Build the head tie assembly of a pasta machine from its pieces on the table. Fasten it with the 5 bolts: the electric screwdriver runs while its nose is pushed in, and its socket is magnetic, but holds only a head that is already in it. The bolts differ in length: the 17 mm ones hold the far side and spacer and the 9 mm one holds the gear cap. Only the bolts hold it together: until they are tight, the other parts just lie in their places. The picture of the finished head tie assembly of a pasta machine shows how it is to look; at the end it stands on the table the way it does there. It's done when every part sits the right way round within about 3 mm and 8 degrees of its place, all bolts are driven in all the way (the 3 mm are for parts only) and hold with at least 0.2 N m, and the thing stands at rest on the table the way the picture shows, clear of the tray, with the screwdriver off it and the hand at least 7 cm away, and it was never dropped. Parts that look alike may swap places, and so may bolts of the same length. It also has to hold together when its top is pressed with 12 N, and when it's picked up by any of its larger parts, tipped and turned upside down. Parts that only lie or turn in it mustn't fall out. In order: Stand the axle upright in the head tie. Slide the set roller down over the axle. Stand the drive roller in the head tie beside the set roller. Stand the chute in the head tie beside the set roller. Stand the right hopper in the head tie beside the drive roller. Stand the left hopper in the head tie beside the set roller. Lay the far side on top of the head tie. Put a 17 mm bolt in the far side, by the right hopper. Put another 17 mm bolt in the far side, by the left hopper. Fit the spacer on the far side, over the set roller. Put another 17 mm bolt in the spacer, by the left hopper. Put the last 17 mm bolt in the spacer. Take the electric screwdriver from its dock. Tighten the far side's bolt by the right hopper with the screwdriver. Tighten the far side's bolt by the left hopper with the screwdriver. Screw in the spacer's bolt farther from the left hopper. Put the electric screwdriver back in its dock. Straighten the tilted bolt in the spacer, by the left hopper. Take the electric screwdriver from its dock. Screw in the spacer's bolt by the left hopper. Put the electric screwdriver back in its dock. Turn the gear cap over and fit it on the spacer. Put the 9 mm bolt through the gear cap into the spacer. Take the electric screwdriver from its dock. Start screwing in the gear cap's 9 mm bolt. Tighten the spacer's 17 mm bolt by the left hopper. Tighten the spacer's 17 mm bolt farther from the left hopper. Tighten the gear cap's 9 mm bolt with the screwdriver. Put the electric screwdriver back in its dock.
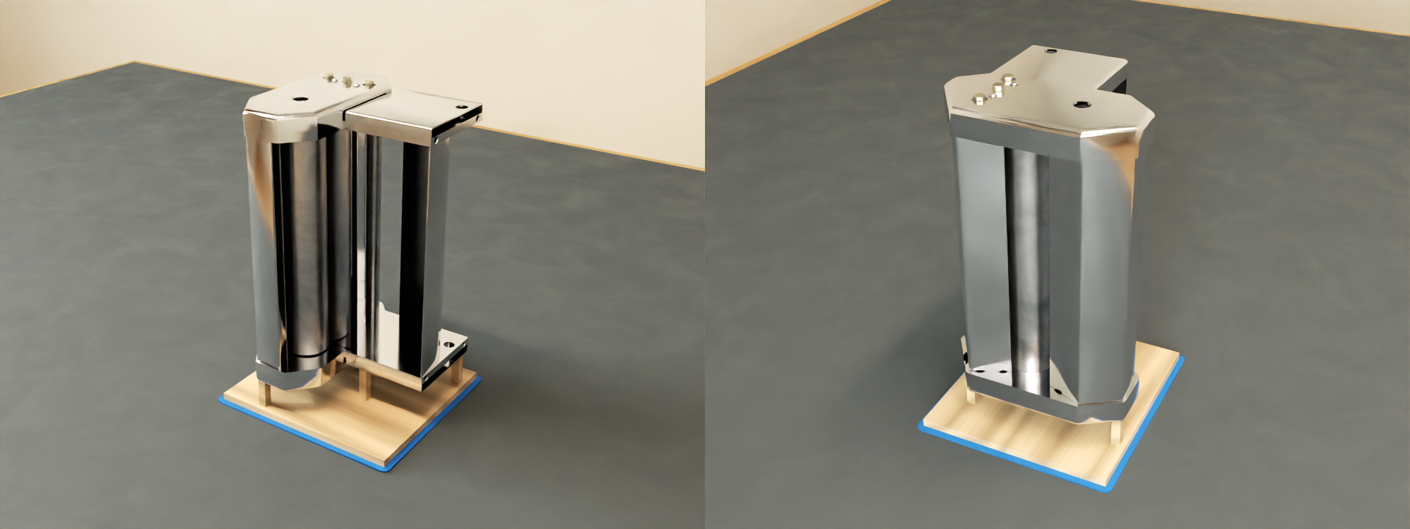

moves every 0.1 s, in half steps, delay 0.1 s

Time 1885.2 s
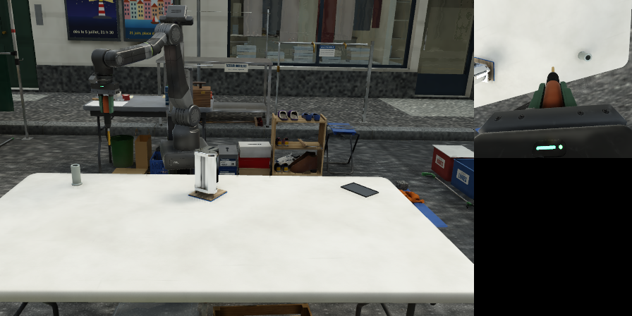C518 R363597713500600501402500518030e421516782

R599470486500496500500
R599472486500496500500
R599470486
R599472486500496498500
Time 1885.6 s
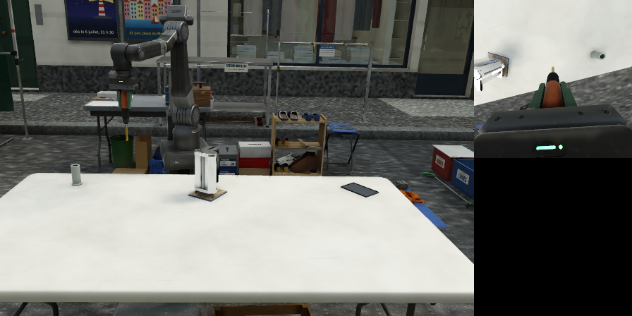C518 R387591709500600501401500515030e431514790

R601472485498496500500
R601474485500496500500
R601476487500496500500
R599480486500496498500
